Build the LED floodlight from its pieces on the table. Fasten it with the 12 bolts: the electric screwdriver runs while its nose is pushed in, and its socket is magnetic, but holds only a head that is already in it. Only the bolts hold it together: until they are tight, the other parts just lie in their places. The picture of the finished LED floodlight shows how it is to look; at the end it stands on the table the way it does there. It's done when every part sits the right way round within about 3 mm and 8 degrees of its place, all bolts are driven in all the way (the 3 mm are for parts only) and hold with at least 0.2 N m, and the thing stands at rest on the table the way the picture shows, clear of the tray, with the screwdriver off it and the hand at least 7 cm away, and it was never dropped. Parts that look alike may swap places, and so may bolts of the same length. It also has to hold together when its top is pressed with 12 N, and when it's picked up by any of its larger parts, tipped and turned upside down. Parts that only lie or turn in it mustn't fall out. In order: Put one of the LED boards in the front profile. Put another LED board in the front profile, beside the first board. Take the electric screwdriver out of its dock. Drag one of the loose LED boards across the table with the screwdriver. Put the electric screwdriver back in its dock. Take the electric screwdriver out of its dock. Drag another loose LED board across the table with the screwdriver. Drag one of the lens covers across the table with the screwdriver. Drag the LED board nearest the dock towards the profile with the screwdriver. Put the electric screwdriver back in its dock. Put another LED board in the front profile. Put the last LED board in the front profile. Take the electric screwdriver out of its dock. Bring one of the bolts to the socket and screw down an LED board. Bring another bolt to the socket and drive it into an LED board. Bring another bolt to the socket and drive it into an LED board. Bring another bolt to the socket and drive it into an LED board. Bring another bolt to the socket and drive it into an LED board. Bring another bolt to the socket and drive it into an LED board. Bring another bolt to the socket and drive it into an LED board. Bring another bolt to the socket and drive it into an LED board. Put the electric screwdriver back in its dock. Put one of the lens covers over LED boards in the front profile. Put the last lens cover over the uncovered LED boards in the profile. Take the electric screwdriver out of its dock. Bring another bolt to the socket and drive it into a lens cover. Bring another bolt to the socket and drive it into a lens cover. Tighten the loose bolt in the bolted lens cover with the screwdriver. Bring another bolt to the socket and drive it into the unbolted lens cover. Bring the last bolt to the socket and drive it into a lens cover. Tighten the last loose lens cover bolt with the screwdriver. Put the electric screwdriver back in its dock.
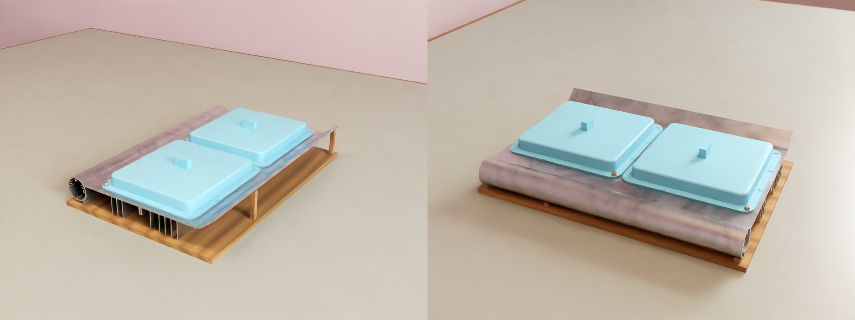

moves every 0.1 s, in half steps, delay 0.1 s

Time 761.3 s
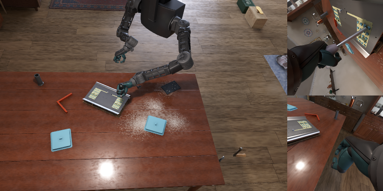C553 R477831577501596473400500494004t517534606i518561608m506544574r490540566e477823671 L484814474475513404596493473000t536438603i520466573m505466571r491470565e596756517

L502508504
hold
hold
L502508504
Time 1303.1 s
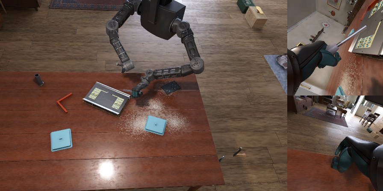C553 R488831554473596506520500598003t518534606i518561608m506543574r490540566e462763602 L516825476493573432574549545000t536437603i520465571m506466571r491470565e623767518

B500500539
B500500547
Lr499487487 B500500555
R502500499499500498500 B500500562
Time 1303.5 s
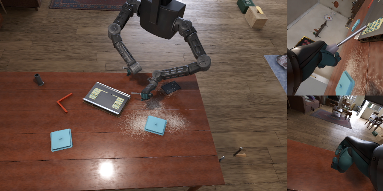C553 R501831546472596502506500600003t518534606i518561608m506543574r490540566e468763589 L539825472502573432568549555000t536437603i520465571m506466571r491470565e640767529

Li501490486 B500500567
R500500500 B500500572
B500500576
B500500580
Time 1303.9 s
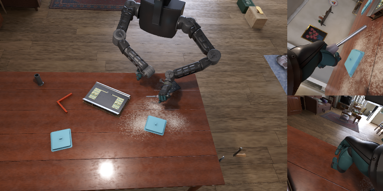C553 R519831537473596497488500599003t518534606i518561608m506543574r490540566e477763576 L570825471515573434556549567000t536437603i519465571m506466571r491469565e656767543

B500500582
B500500582
B500500581
B500500580
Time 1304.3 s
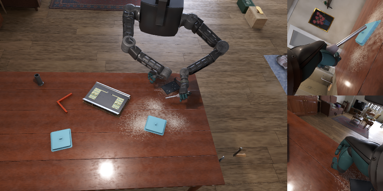C553 R549831530475596490461500592003t518534606i518561608m506543574r490540566e500763555 L616825481532573440536549579000t536437603i519465571m506466571r491469565e681767577

B500500578
B500500574
B500500570
Lr499488486 B500500564
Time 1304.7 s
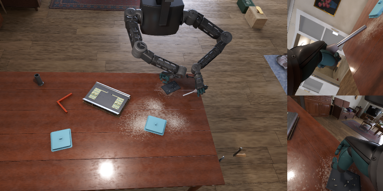C553 R571831531477596485443500582003t518534606i518561608m506543574r490540566e516763546 L646825496544573448519549585000t536437603i519465571m506466571r491469565e690767599

B500500558
B500500550
B500500543
B500500534
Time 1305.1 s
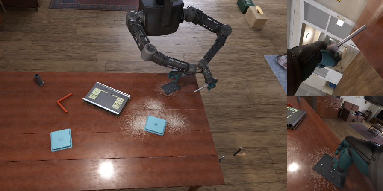C553 R589831535480596481430500572003t518534606i518561608m506543574r490540566e533763540 L669825513552573456505549587000t536437603i519465571m506466571r491470565e695767623

B500500526
B500500516
Li502491486 B500500507
hold
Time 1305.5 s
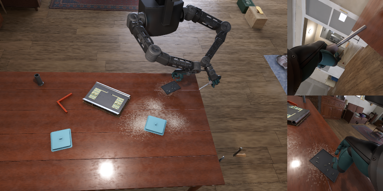C553 R596831537482596480426500567003t518534606i518561608m506543574r490540566e541763539 L678825521555573459499549587000t536437603i519465571m506466571r491470565e696767634

hold
hold
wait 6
L500500500500500500500
hold
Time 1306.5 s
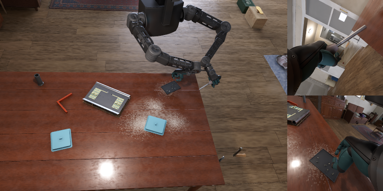C553 R596831537482596480426500567003t518534606i518561608m506543574r490540566e541763539 L678825521555573459499549587000t536437603i520465571m506466571r491470565e696767635

hold
hold
Li501491486
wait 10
Lm499487487r498488487
hold
R500496500
R500482500 Lm500487488
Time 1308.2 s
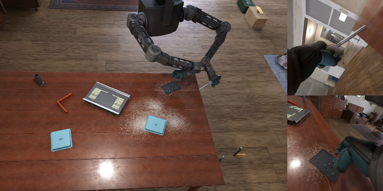C553 R596831537482596480426500567003t518534606i518561608m506543574r490540566e541763539 L678825521555573459499549587000t536437603i519465571m505467570r491470565e696767635

R499476498
R504506495
R510546497 Lr499488487
R508578502500498500500e515554524
